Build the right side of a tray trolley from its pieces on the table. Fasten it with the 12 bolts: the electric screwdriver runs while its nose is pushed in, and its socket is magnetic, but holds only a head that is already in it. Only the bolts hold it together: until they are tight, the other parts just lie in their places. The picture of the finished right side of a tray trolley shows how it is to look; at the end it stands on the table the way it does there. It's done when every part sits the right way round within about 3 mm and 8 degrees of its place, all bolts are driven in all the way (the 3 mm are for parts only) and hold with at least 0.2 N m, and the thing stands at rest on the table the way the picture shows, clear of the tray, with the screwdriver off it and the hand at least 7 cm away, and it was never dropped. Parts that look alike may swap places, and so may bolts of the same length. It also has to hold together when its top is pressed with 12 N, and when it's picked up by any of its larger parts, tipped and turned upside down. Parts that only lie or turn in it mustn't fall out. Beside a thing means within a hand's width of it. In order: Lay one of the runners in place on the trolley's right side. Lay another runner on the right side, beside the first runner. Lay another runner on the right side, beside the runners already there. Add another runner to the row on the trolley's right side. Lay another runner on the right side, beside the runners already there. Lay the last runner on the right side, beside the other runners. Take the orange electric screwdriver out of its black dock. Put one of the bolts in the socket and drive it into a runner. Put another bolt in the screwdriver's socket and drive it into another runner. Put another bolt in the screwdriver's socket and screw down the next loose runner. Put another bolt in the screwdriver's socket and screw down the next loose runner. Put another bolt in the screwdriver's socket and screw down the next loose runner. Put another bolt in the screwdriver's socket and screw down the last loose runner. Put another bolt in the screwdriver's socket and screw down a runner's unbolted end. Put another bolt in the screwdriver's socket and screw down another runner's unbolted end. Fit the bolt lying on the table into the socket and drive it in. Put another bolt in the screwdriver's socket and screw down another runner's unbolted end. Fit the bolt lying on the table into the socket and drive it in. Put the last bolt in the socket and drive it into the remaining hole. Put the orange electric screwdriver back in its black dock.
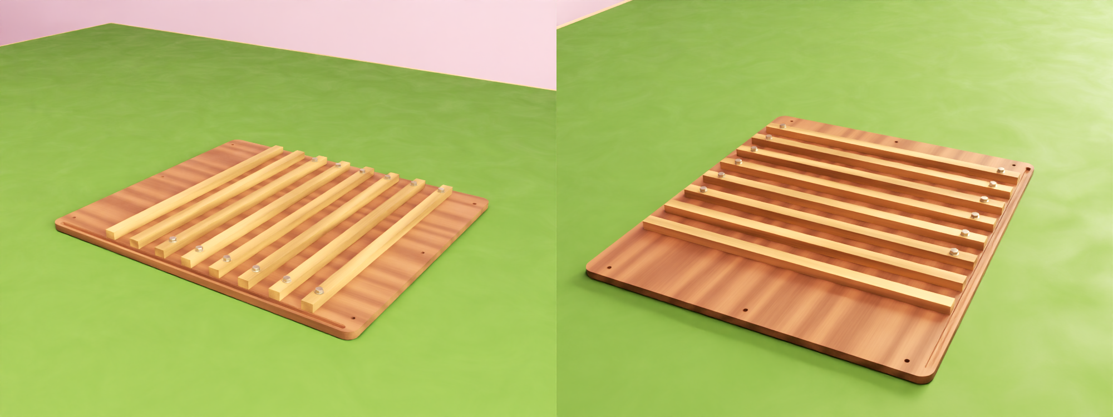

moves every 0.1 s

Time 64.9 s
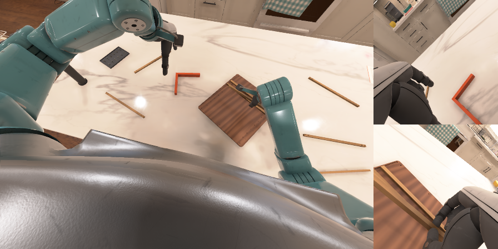C568 R572621325501600500568499573000t518535607i519554608m506544569e580601246 L484579343500600500475500403072t515512623i515395624m506456574e409555318 E515569

R454496508500504500500
R461496507500503500500
R472498504500502501500
R482499502500502501500
R491499501
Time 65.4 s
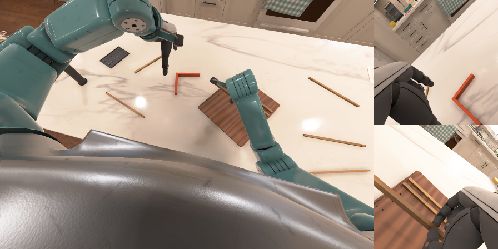C568 R552619328500600500573500568000t518535607i519554608m506544569e566602254 L484580343500600500475500403072t515512623i515395624m506456574e409555318 E515569

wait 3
R500500500
hold
hold
Ri500498499
Rt501503499
hold
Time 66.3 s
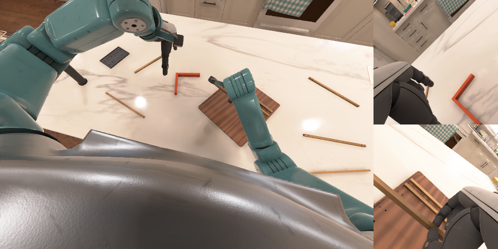C568 R550619328500600500574500568000t518535607i519554608m506544569e565602254 L484580343500600500475500403072t515512623i515395624m506456574e409556318 E515569

hold
Rt500502499
hold
hold
hold
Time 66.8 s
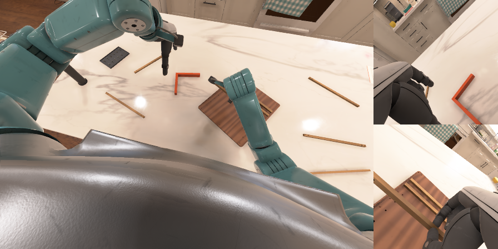C568 R550619328500600500574500568000t518536606i519554608m507544569e565602254 L484580343500600500475500403072t515512623i515395624m506456574e409555318 E515569

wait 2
R503503501500500499500
R509507502501501499500e508500497
R518514503502502498500
R529522506503502497500
R533527507504502496500
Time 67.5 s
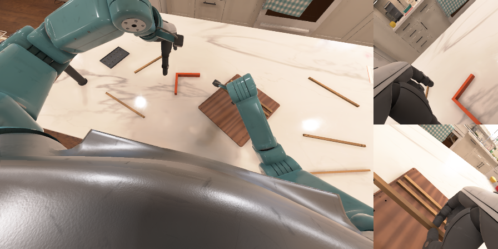C568 R558625330503600502575496566000t518536606i519554608m507544569e570602251 L484580343500600500475500403072t515512623i515395624m506456574e409556318 E515569

R528527506504502497500
R519524504502502498500
R509519502501501499500
R503513500
R500507500
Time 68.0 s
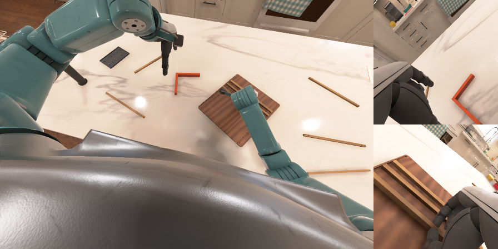C568 R567636332507600505576492564000t518536606i519554608m507544569e573603247 L484580343500600500475500403072t515512623i515395624m506456574e409556318 E515569

hold
R500501500
R500501500
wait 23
Rt500501500
R500500499
R500499499500499500500
R500499499
